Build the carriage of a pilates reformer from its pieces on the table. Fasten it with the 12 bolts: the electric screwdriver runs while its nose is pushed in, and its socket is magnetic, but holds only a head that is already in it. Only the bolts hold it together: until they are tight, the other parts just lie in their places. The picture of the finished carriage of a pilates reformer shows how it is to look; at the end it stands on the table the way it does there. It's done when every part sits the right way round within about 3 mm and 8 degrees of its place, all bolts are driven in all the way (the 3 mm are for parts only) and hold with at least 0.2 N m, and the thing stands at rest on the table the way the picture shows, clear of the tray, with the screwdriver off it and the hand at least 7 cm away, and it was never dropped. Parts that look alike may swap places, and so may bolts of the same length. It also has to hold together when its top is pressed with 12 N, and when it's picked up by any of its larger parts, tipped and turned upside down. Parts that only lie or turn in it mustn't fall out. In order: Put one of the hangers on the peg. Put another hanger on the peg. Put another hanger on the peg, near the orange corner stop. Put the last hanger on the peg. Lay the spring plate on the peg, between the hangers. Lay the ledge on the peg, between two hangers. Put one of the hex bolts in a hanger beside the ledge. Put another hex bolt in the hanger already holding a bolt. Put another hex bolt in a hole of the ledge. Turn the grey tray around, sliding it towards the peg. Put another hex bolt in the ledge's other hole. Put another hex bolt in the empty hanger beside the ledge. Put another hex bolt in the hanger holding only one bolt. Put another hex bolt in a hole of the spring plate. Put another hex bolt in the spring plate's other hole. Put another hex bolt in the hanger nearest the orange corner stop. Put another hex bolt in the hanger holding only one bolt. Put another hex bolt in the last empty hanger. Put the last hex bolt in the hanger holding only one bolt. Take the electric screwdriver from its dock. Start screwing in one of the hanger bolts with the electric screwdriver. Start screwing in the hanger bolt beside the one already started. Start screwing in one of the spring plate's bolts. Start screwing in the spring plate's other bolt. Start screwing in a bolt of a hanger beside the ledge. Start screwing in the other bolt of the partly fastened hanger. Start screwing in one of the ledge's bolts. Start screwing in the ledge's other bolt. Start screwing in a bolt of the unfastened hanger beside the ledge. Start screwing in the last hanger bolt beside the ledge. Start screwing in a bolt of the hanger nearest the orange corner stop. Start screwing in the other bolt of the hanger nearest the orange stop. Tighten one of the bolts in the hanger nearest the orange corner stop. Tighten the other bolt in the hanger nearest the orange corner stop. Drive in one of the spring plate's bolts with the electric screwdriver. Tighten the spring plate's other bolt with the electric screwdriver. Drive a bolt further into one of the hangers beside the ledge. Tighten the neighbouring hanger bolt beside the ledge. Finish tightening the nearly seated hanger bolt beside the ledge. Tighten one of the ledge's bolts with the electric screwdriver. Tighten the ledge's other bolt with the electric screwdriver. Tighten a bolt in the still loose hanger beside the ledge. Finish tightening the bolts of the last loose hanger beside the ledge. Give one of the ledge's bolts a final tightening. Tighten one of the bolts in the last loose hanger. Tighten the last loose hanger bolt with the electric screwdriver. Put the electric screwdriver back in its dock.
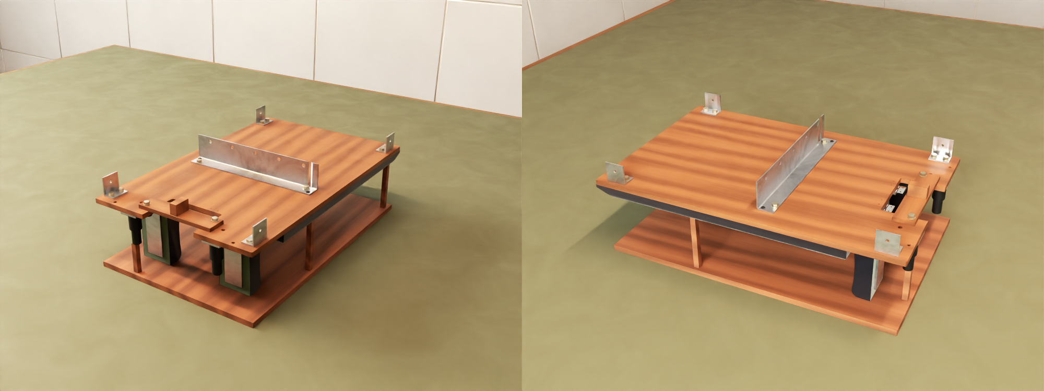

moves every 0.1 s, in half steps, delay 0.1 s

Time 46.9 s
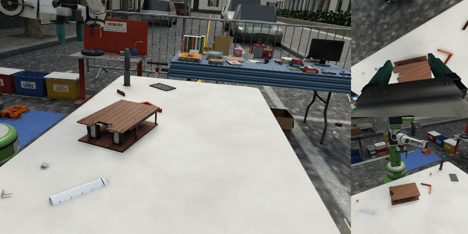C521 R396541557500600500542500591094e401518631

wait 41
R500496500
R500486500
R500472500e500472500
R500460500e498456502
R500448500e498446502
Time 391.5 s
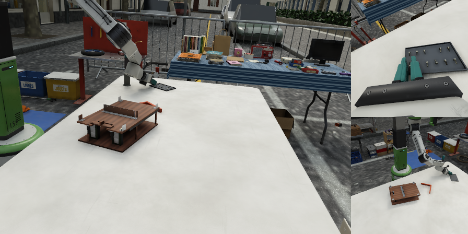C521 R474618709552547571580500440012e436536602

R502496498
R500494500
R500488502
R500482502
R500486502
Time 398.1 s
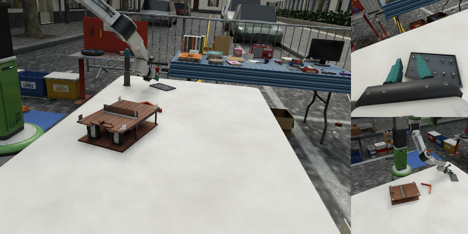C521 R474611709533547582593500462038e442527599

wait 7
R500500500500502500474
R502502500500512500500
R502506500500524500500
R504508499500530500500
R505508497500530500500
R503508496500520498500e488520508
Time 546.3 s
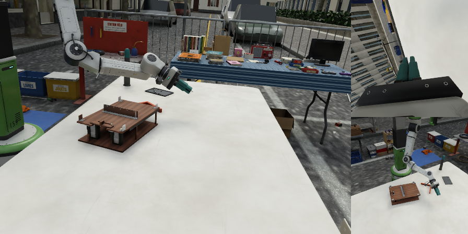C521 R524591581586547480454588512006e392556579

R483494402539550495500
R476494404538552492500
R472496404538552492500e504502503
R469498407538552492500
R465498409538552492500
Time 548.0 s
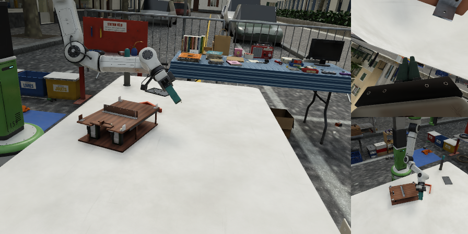C521 R509590533559562449517553583006e393557583

R449504432533556487500
R447504434533556487500
R442506439531556487500
R437506440529556487500
R438506447529556487500
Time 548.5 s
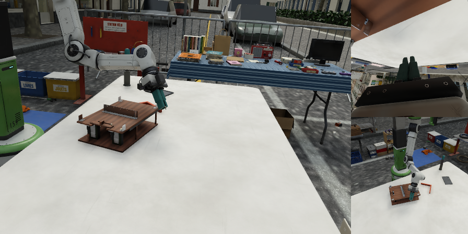C521 R493591513537574444568519571006e395555581

R438504451527556486500
R436504458526558488500e503492484
R434504462526558488500
R433502466524558488500
R434502472524558488500
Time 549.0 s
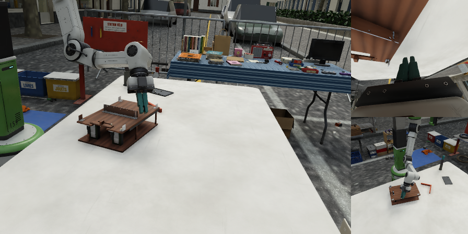C521 R475593501518584449596495527006e395554578

R435502477524560490500
R434500480524560490500
R434498482522560492500
R434494484521560494500
R437490491521560494500e499488482
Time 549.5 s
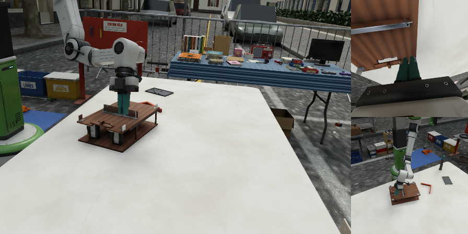C521 R457593495502593463594486469006e396552575

R438486495521560494500
R437488499521562496500
R438492504521560498500
R442496506518556499500
R448498505516552499500
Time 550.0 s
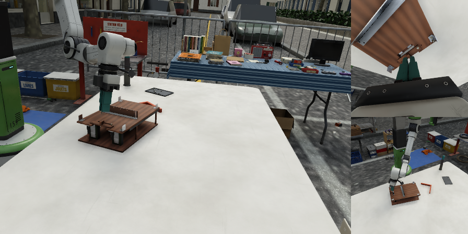C521 R440590495492598484561493421006e396549571

R462500506512540500500
R477498504508526499500
R489498504504512501500
R496498501
hold
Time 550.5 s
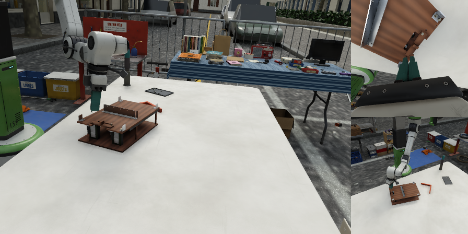C521 R433590496489599495538500407006e396548570

hold
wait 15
R500504500
R500508500
R500510500
R500510500
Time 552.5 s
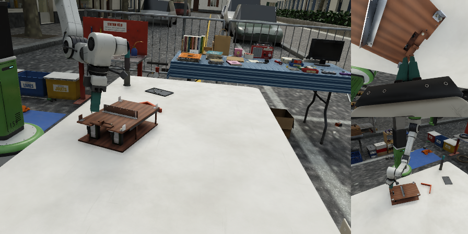C521 R433591496489599495538500408006e396548570

R500510500
R500508502
R500508502
R500510500
R500510500
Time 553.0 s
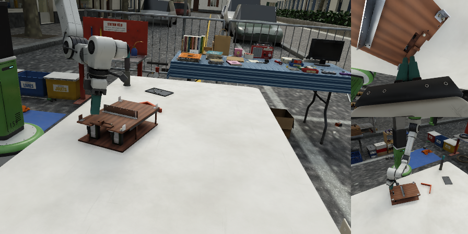C521 R433594496489599495538500408006e396549570

R502508500
R500508498
R500510498
R500510500
R502510500
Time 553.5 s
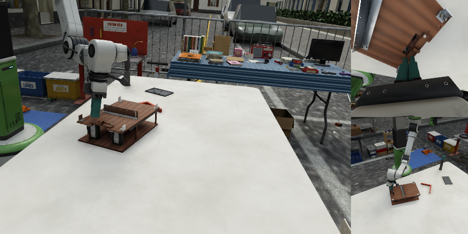C521 R433597496489599495538500408006e396549570

R500510500
R500508500e492500497
R500506500
R498504500
R500504500
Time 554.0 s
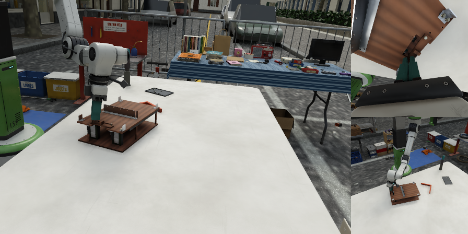C521 R434599496489599495538500408006e395549570

R500504500
R502504500
R500504500
R500498500
hold
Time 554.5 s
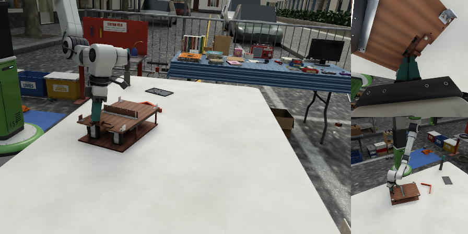C521 R434600496489599495538500408006e395549570

hold
hold
R500500500
hold
hold
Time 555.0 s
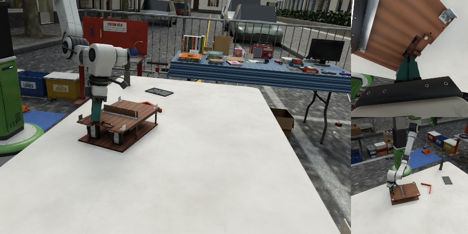C521 R434600496489599495538500408006e395549570

hold
hold
hold
R498500500
R496502499
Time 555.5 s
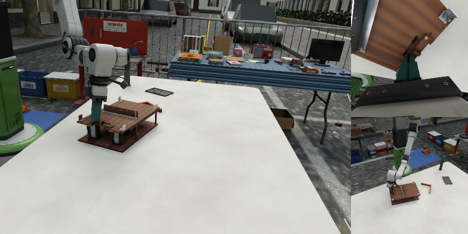C521 R434600496489599495538500408006e395549570

R494502499
hold
R496498499
R498498500
R500500500
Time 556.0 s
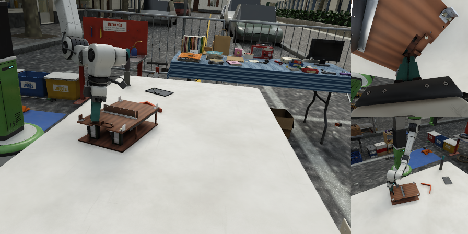C521 R433600496490599495538500408006e395549571

hold
hold
hold
hold
hold
hold
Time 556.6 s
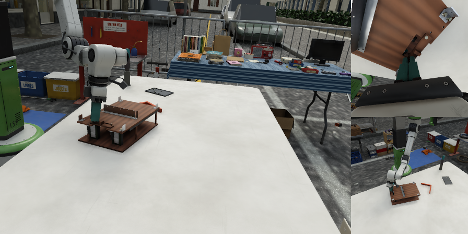C521 R433600496489599495538500408006e395549570

hold
R500500500500500502500
R500500502499500506500
R500502502496500510500
R500502500494500511500
R500502500496500510500
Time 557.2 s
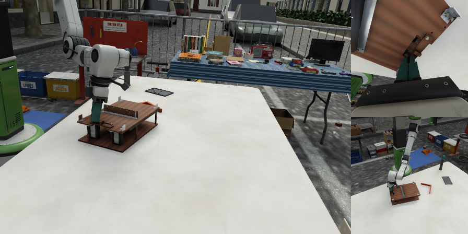C521 R433601496484599493538500408006e396549570

R500502500496500510500
R500502502497500508500
R502502502
hold
hold
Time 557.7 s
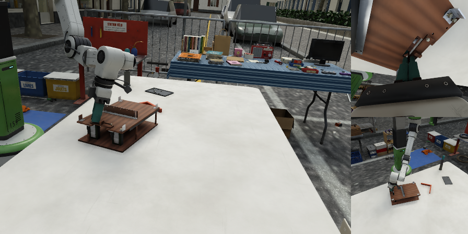C521 R433601496478597491538500408006e398548570

hold
hold
hold
hold
hold
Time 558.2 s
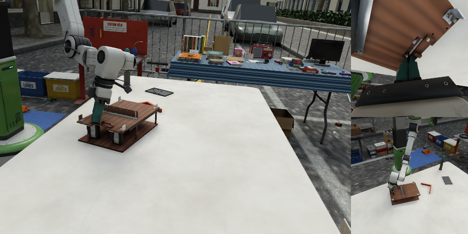C521 R434601496478597491538500408006e398548570

hold
hold
R500500500500500500514
R500500500500500500506
hold
hold
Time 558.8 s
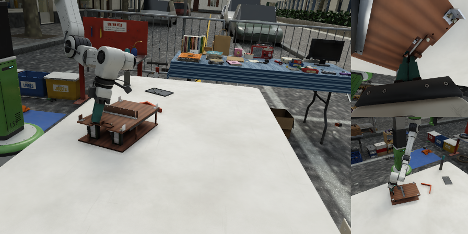C521 R434601496478597491538500408006e398548570

hold
hold
hold
R498496500
R498494500500500500528
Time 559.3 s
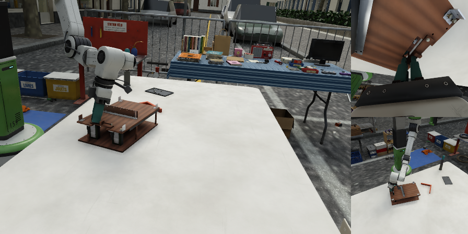C521 R434601496478597491538500408012e398548570

R498486500
R500478500
R502470500
R504464503
R504466503
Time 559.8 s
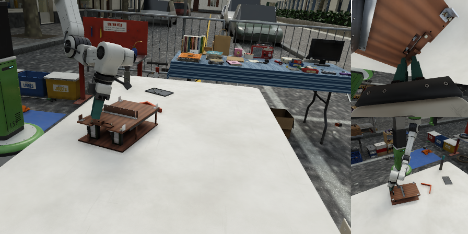C521 R433597496478597491538500408019e398548570

R502476500
R502486500
hold
R500498500
hold
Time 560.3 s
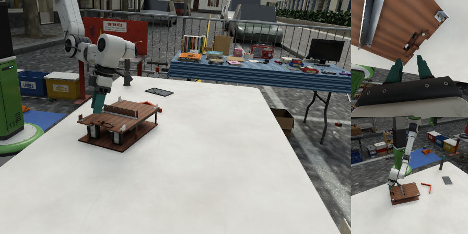C521 R434591497478597491538500408040e398547570

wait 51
R500492500
R502480498498498500503
R512466492493492503500
R521458483487484506500
R535450474476474508500
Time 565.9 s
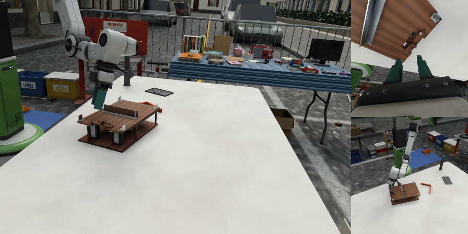C521 R436586495477596487542497409042e399547569

R546446467468464511495
R559442466461456514500e503496496
R567440467460454517500
R572436474460454517505
R578434481460454517500
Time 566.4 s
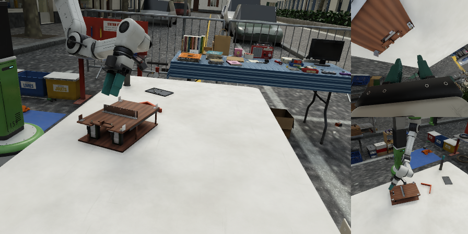C521 R451571487478583449573480435038e401545568

R581434488460454519500
R582432494460456519500
R584430506462458520500e507494495
R584430519464458522500
R583436527464460522500
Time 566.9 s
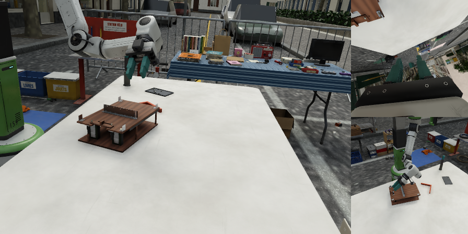C521 R473552486493555417596480478038e404543568

R580438532464462520500
R580442540464464520500
R579444546464464522500e507490493
R579448550466466522500
R574450553466468520500
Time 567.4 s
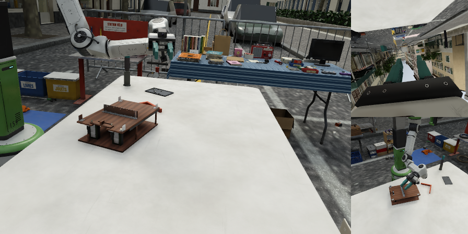C521 R493538495513529405599498513038e406541567

R572458563464468520500
R567464569464468522500
R565472572464470522500e503494494
R564480576464470520500
R561490580464472520500
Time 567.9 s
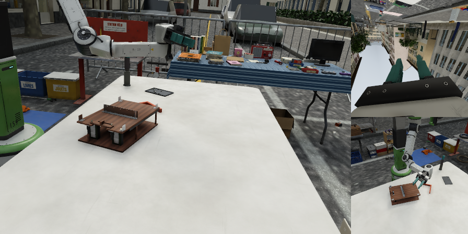C521 R514527514540500408587530538038e408540567

R560496586464472520500
R555500591464474520500e509492497
R551502594464474518500
R546504597464474518500
R540504598464476518500
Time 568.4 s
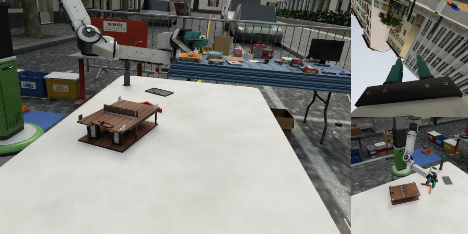C521 R529526538563481425569559543038e411538567

R535504600463476516500e511488498
R534504599463476516500
R531506601463478516500
R529506600465478514500
R517504568476486510500
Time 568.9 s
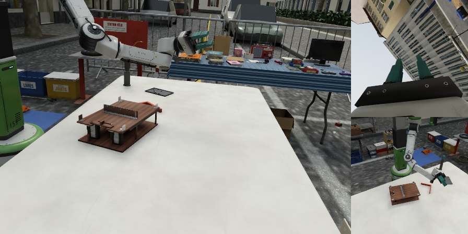C521 R539528565581470449549581531038e414536567

R506502525489494504500
hold
hold
hold
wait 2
R502498523491496503500e505492495
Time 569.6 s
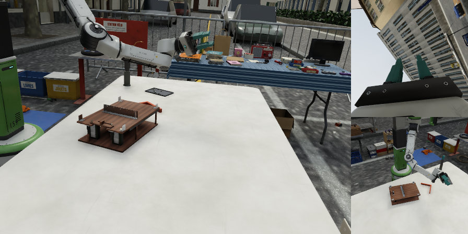C521 R541529571584469455545585526038e416535567

R509500566476486508500
R510504597465480512500
R506506607461480514500
R504506608459480511500e517482497
R502510608459478511500
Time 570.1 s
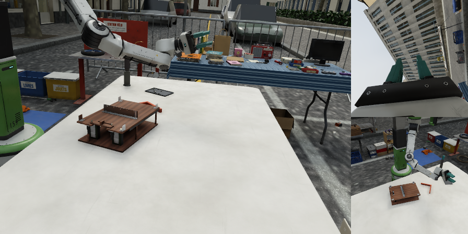C521 R542529592592468475535593508038e418532567

R498514605459478511500
R494518605458478509500
R490524602458478507500
R483532599458478507500e520476501
R478540594460478507500
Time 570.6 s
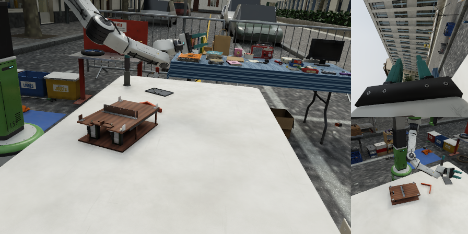C521 R542534618596472503528594480038e423528567

R474548591460478507500
R468556588461480505500
R466560581459480503500
R462564579459478503500
R459566572461478503500
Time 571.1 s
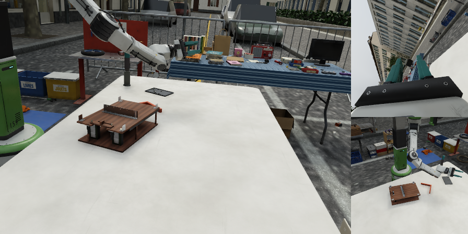C521 R533549644593485533531580449038e427525569

R456570567461478503500e518488511
R455570563459478501500
R451570559459478501500
R448574554459476501500
R447576550460476499500
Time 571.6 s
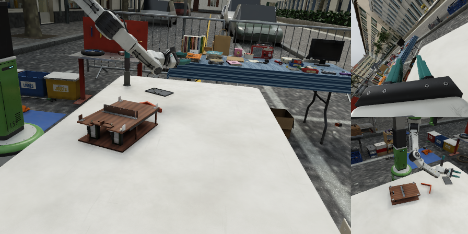C521 R521569662584504553542558430038e431523573

R443576545460476497500
R438576540460476497500e504506513
R437576536460474497500e494516509
R434578529460474497500
R431578521460474497500e485524504
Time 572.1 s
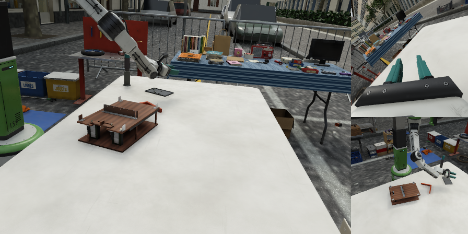C521 R505590673571525566560528425038e433524577

R432576515462474495500
R435572509464476496500e478528498
R446558505470478497500e472530495
R461542503478484498500
R480526501486492498500
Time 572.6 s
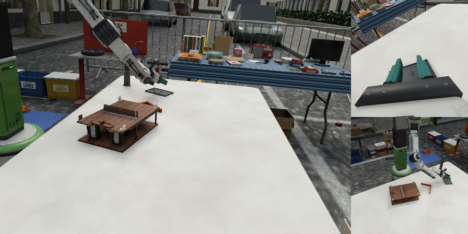C521 R489608676557544569576503435038e428531577

R492510501494496499500
hold
hold
hold
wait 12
R500502500500500500472
